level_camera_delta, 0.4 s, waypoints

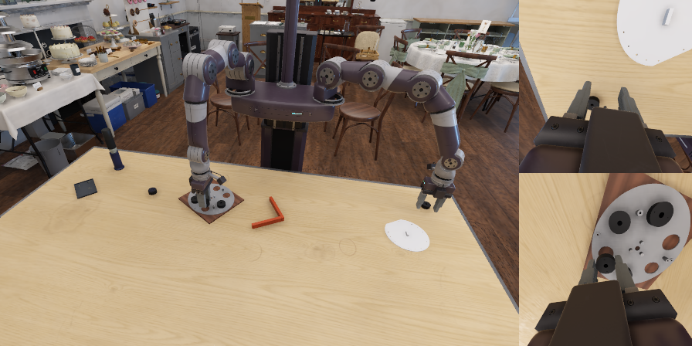R -206 726 792, -1 100 0, 22 0 98, 35. L 676 726 775, 0 100 -1, -96 0 30, 52. Base. Camera 782, 1 59 80, 100 -2 0

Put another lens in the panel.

R500500500500500500492 L548505556500485499500
